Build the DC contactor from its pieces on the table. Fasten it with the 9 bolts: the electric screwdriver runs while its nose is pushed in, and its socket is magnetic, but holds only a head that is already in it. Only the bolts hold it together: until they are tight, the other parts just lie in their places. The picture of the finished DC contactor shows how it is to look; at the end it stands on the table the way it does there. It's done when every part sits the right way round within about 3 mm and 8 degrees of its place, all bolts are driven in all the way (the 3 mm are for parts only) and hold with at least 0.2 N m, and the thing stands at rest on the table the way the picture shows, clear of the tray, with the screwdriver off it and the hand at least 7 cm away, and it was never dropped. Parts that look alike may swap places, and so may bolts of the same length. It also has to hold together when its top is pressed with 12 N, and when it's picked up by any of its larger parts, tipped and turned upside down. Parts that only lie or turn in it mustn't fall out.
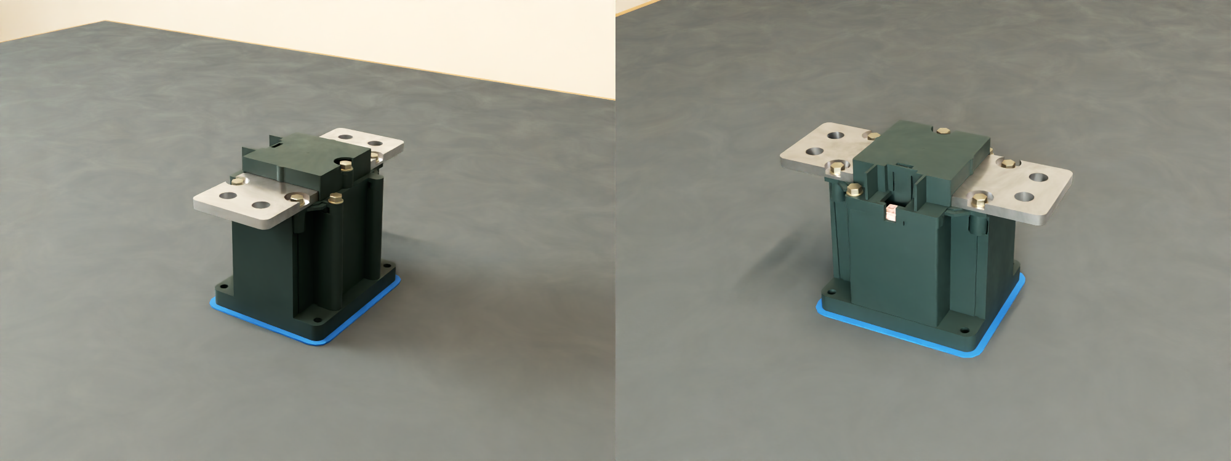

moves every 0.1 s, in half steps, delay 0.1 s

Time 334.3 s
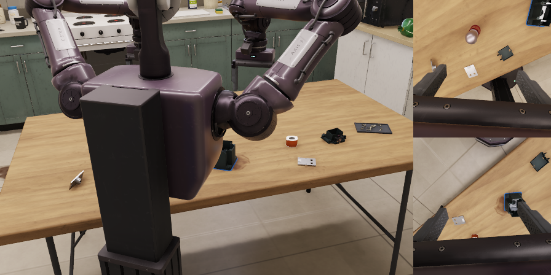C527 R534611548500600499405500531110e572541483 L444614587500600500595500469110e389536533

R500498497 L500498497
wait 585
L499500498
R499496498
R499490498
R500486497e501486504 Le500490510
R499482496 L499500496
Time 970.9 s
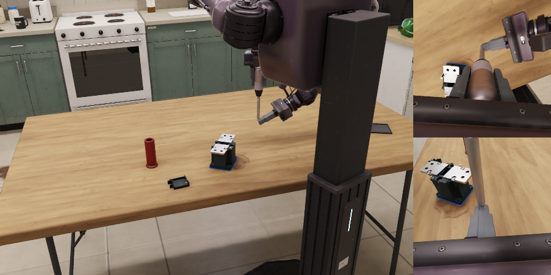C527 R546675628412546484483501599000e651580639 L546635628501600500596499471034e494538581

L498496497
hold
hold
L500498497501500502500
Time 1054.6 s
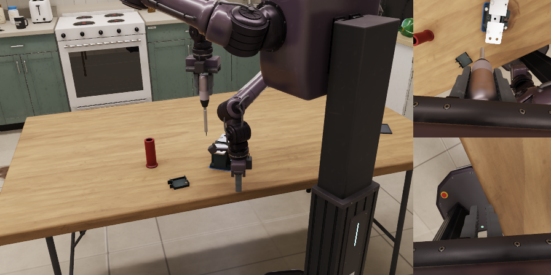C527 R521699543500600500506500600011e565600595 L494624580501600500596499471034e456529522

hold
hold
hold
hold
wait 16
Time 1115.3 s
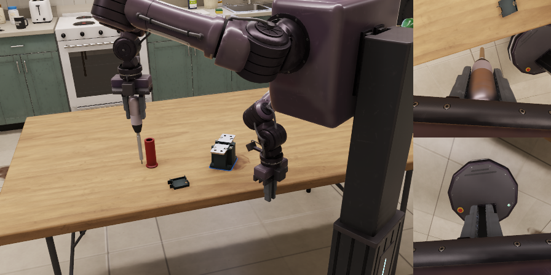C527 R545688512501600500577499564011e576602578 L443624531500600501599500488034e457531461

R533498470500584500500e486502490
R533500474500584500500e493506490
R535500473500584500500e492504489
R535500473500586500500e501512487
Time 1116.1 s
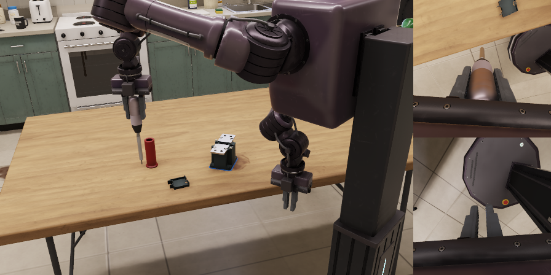C527 R558689500500600500582500443011e573605572 L442624531501600501599500488034e457531461

R526516477500566500500
R522524482500552500500
R515528487500536500500e519510496
R509528496500520500500
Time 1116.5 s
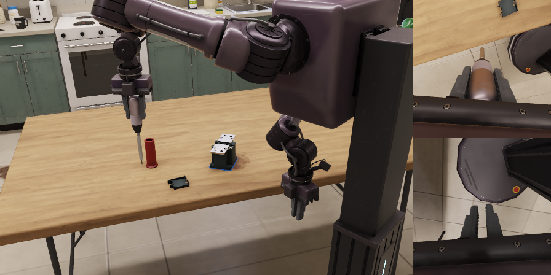C527 R563694495501600500548500413011e580613567 L443624531500600501599500488034e457531461

R504524499500508500500e519506503
R504516499
R504508499
hold
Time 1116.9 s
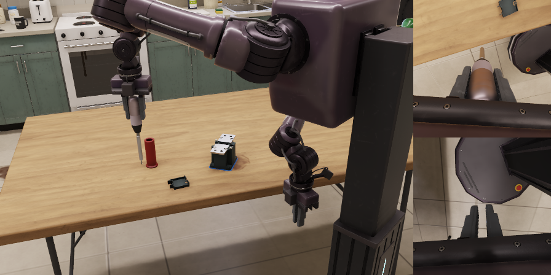C527 R564698495501600500543500410011e584614567 L442624531500600501599500488034e457531461

R503500500
hold
hold
hold
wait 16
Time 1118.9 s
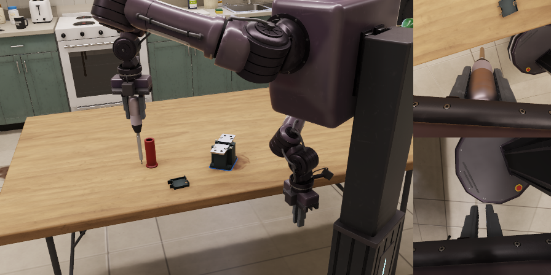C527 R564699495501600500543500410011e584614567 L443624531500600501599500488034e457531461

hold
hold
hold
hold
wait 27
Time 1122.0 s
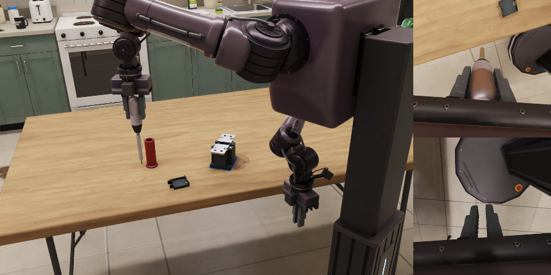C527 R564699495501600500543500410011e584614567 L443624531500600501599500488034e457531461

hold
hold
hold
hold
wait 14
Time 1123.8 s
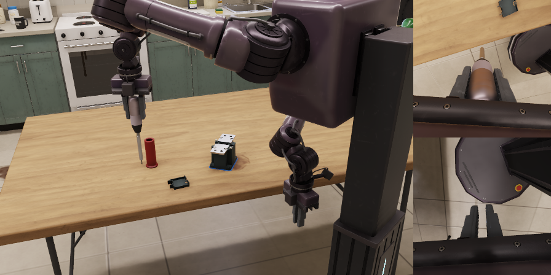C527 R564699495501600500543500410011e584614567 L443624531500600501599500488034e457531461

hold
hold
hold
hold
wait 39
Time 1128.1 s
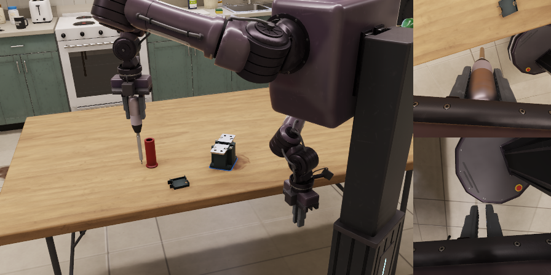C527 R564699495501600500543500410011e584614567 L443624531500600501599500488034e457531461

hold
hold
hold
hold
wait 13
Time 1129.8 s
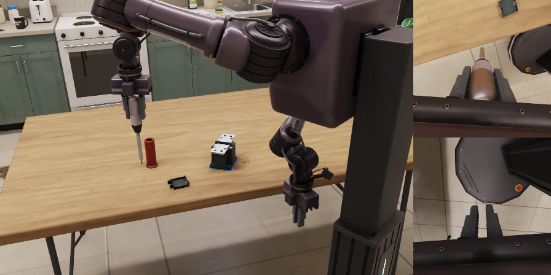C527 R564699495501600500543500410011e584614567 L443624531500600501599500488034e457531461

hold
hold
hold
hold
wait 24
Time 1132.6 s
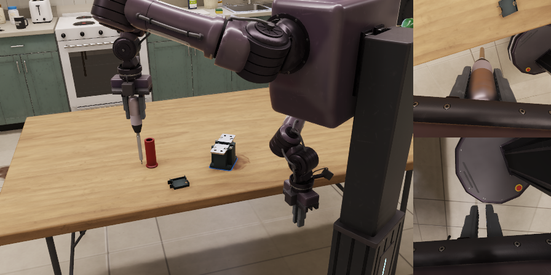C527 R564699495501600500543500410011e584614567 L443624531500600501599500488034e457531461

hold
hold
hold
hold
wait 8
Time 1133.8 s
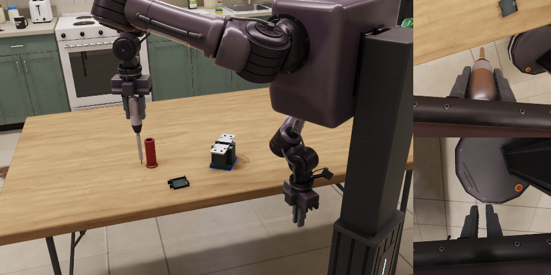C527 R564699495501600500543500410011e584614567 L443624531500600501599500488034e457531461

hold
hold
hold
hold
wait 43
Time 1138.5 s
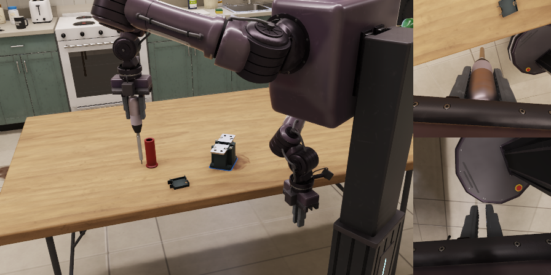C527 R564699495501600500543500410011e584614567 L443624531500600501599500488034e457531461

hold
hold
hold
hold
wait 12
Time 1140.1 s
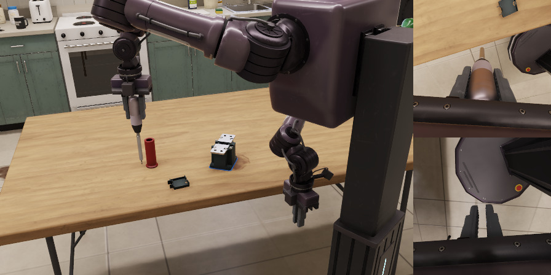C527 R564699495501600500543500410011e584614567 L443624531500600501599500488034e457531461

hold
hold
hold
hold
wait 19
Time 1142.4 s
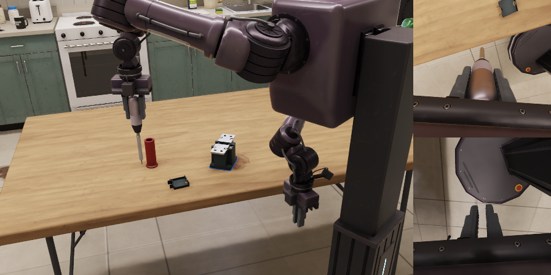C527 R564699495501600500543500410011e584614567 L443624531500600501599500488034e457531461

hold
hold
hold
hold
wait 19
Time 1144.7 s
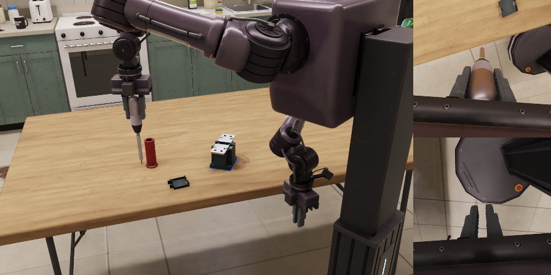C527 R564699495501600500543500410011e584614567 L443624531500600501599500488034e457531461

hold
hold
hold
hold
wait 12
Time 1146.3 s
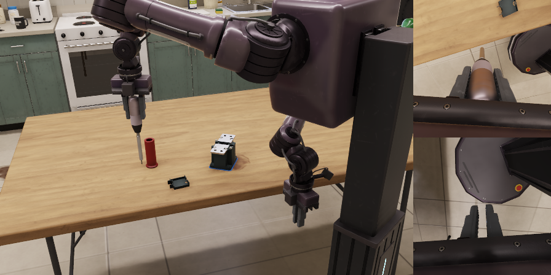C527 R564699495501600500543500410011e584614567 L443624531500600501599500488034e457531461

hold
hold
hold
hold
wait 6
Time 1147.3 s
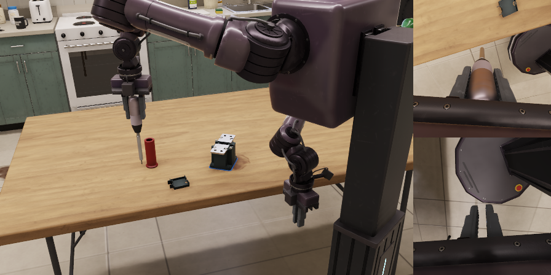C527 R564699495501600500543500410011e584614567 L443624531500600501599500488034e457531461

hold
hold
hold
hold
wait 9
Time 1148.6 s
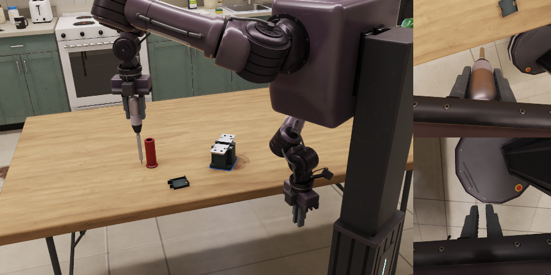C527 R564699495501600500543500410011e584614567 L443624531500600501599500488034e457531461

hold
hold
hold
hold
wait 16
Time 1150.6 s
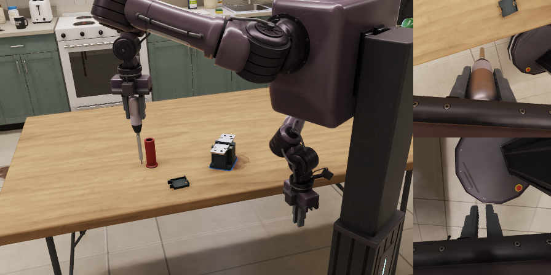C527 R564699495501600500543500410011e584614567 L443624531500600501599500488034e457531461

hold
hold
hold
hold
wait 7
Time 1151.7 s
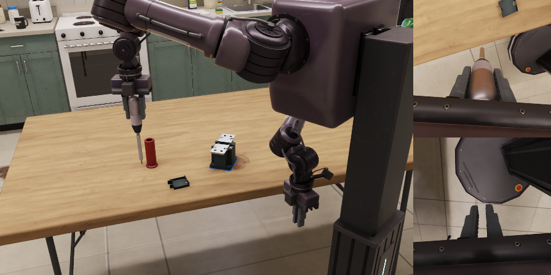C527 R564699495501600500543500410011e584614567 L443624531500600501599500488034e457531461

hold
hold
hold
hold
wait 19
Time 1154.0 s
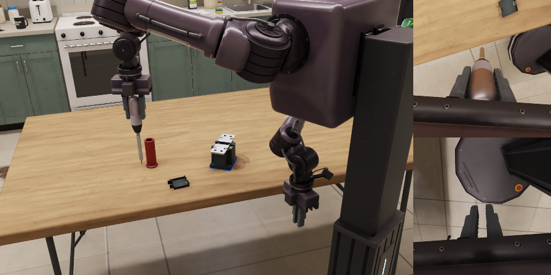C527 R564699495501600500543500410011e584614567 L443624531500600501599500488034e457531461

hold
hold
hold
hold
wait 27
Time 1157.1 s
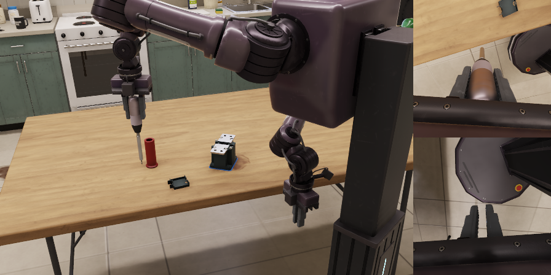C527 R564699495501600500543500410011e584614567 L443624531500600501599500488034e457531461

hold
hold
hold
hold
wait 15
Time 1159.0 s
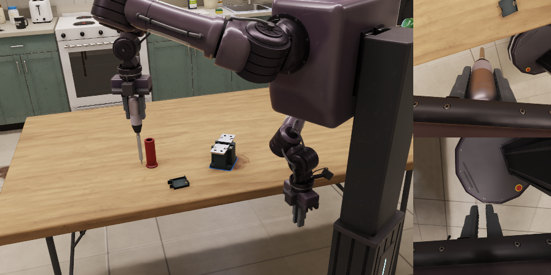C527 R564699495501600500543500410011e584614567 L443624531500600501599500488034e457531461

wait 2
R505498504
R511496512500498500500
R522496524500492500500
R532494536498486501500
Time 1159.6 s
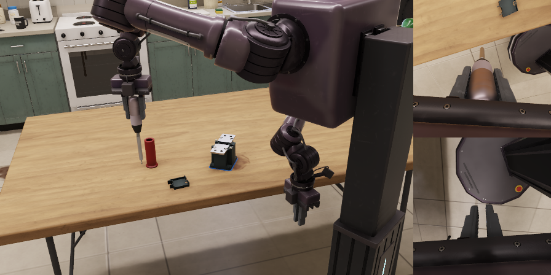C527 R565698497501600500544500410011e584613568 L442624531500600501599500488034e457531461

R544490550498482501500e517460559
R553488563500478500500
R555488569500474500500
R556490570500474500500e545434568
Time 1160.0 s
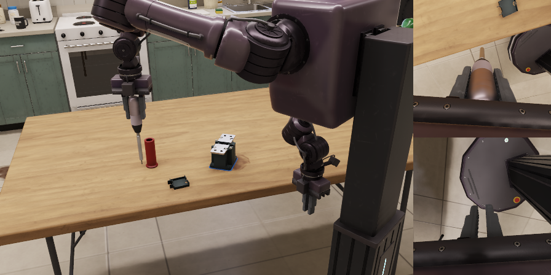C527 R575696509501600500558499418011e589605580 L443624531500600501599500488034e457531461

R559490574500474500500e575432565
R558486579500474500500e599426558
R554488577501474502500e604428544
R548492569500476503500e600434528
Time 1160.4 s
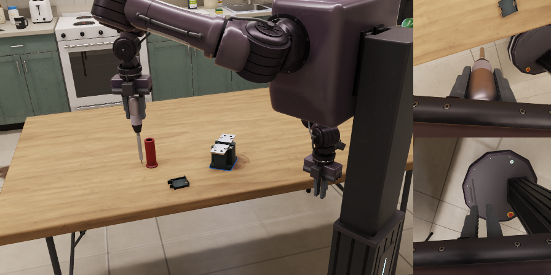C527 R587693526501600500573499431011e604591593 L443624531500600501599500488034e457531461

R538500551498480501500e581452512
R528510537500484500500e558474499
R518522522502490499500e534494493
R508526511
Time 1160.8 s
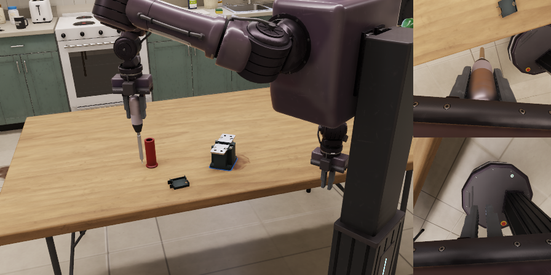C527 R595695536500600499581499442011e623580597 L443624531500600501599500488034e457531461

R503522505501498502500e505510497
R502514499
R502506496500500500500e507506495
hold
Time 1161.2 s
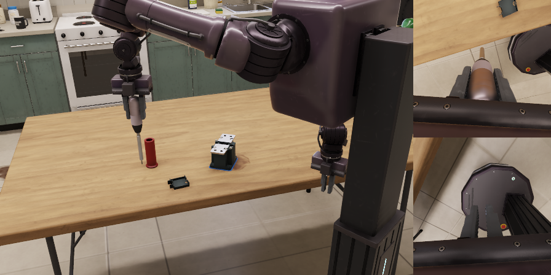C527 R595699537500600500582500443011e625582595 L443624531500600500599500488034e457531461

hold
R500500500
hold
hold
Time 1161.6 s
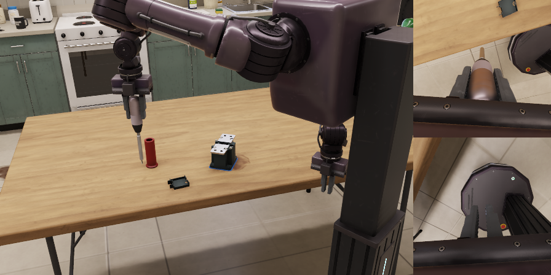C527 R595699537500600500582500443011e625582595 L443624531500600501599500488034e457531461

hold
hold
hold
hold
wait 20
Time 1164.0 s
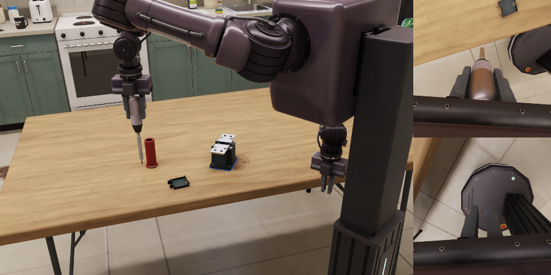C527 R595699537500600500582500443011e625582595 L443624531500600501599500488034e457531461

hold
hold
hold
hold
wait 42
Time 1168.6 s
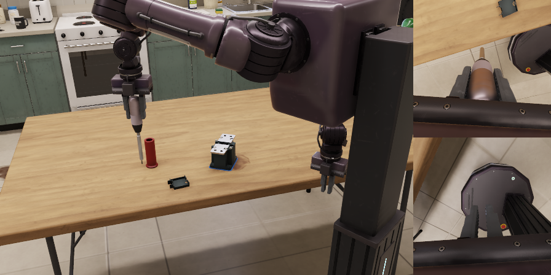C527 R595699537500600500582500443011e625582595 L443624531500600501599500488034e457531461

hold
hold
hold
hold
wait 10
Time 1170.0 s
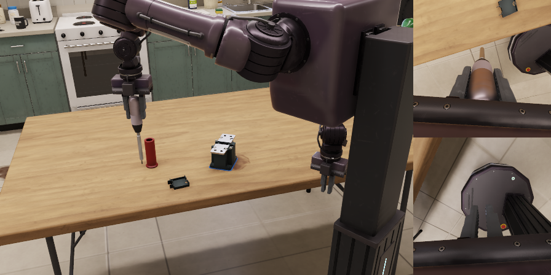C527 R595699537500600500582500443011e625582595 L443624531500600501599500488034e457531461

hold
hold
hold
hold
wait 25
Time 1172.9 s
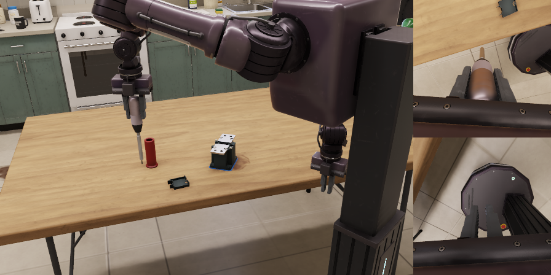C527 R595699537500600500582500443011e625582595 L443624531500600501599500488034e457531461

hold
hold
hold
hold
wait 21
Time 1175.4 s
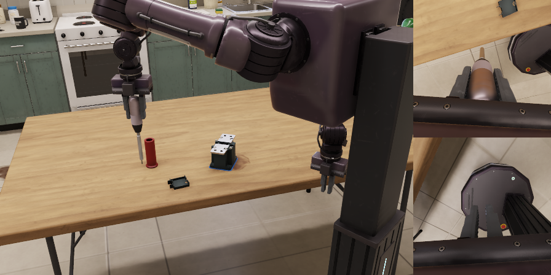C527 R595699537500600500582500443011e625582595 L443624531500600501599500488034e457531461

hold
hold
hold
hold
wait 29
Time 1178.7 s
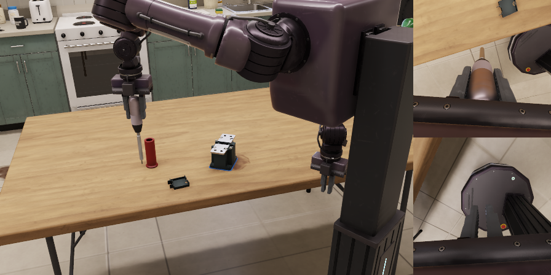C527 R595699537500600500582500443011e625582595 L443624531500600501599500488034e457531461

hold
hold
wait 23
R502500499500506500500e510502498
R502500499500514500500e524504493
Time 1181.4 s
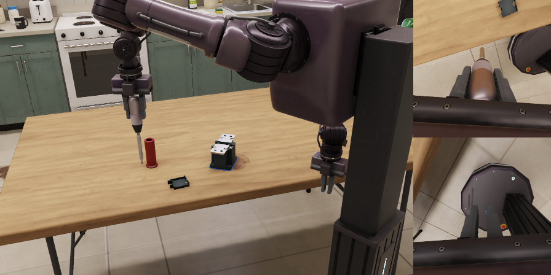C527 R595699537500600500582500443011e625582595 L443624531500600501599500488034e457531461

R502498499500530500500e540506484
R500498503500548500500
R501498504500562500500
R497498507500572500500
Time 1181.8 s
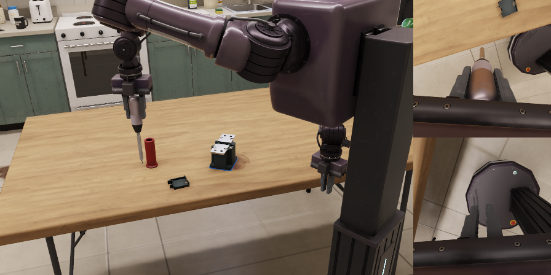C527 R595699538500600500567499426011e632583592 L443624531500600501599500488034e457531461

R496498505500576500500
R496500505501578502500
R498502504501578502500
R498502504500578500500
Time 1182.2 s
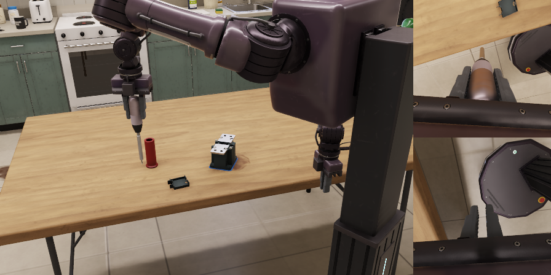C527 R594699539500600500515500401011e637584590 L443624531500600501599500488034e457531461

R498502504500572500500
R500502503500562500500e502502499
R500500503500546500500
R498500501500530500500
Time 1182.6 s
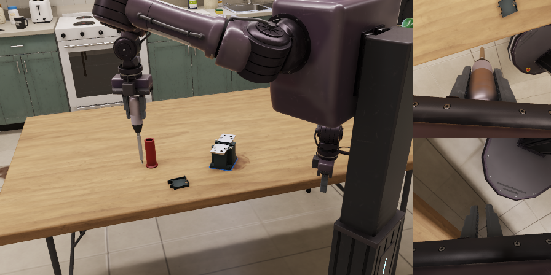C527 R594699540500600500461500408011e639584588 L443624531500600501599500488034e457531461

R502500499500516500500
hold
hold
hold
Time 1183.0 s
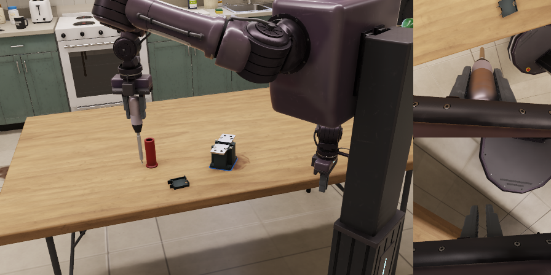C527 R593700541500600500448500414011e640585588 L443624531500600501599500488034e457531461

hold
hold
hold
hold
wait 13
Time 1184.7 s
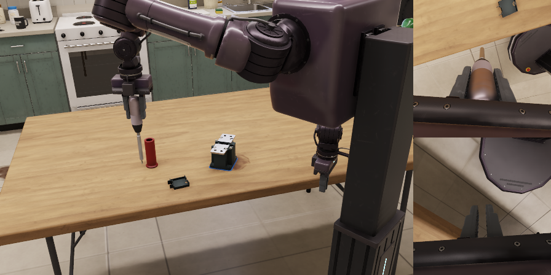C527 R593700541500600500448500414011e640585588 L443624531500600501599500488034e457531461

hold
hold
hold
hold
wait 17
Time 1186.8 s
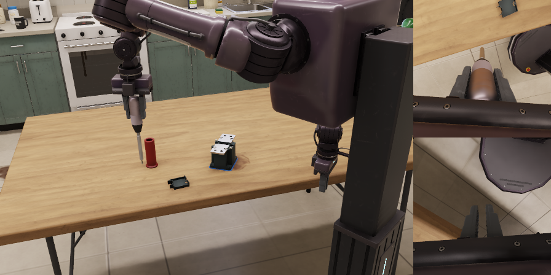C527 R593699541500600500448500414011e640585588 L443624531500600501599500488034e457531461

hold
hold
hold
hold
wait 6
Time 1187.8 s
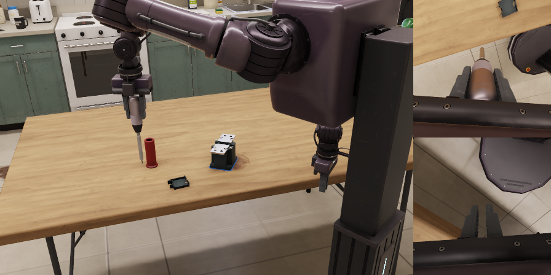C527 R593699541500600500448500414011e640585588 L443624531500600501599500488034e457531461

hold
hold
hold
hold
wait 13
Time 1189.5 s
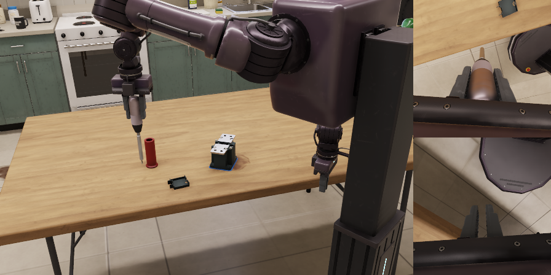C527 R593699541500600500448500414011e640585588 L443624531500600501599500488034e457531461

hold
hold
hold
hold
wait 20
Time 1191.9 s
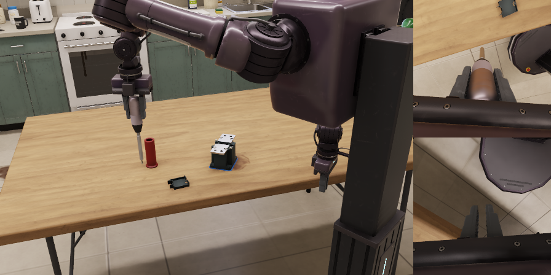C527 R593699541500600500448500414011e640585588 L443624531500600501599500488034e457531461

hold
hold
hold
hold
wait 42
